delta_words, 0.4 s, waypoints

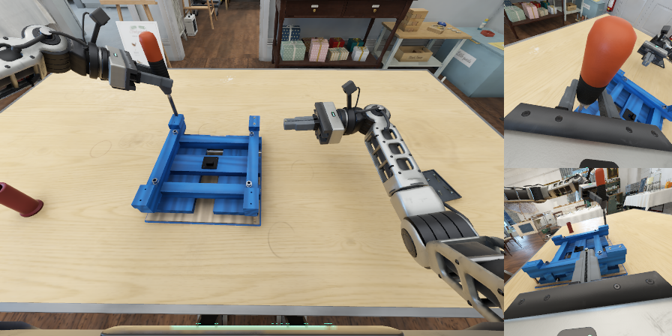R 94 326 398, -100 7 1, 1 0 100, 2. L -224 255 491, 76 49 44, 50 0 -86, 36. Base. Head 0 52. Camera 458, 0 79 62, 100 0 0

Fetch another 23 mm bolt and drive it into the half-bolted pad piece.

R right 0 close 2 L down 5 tipaway 0 close 10
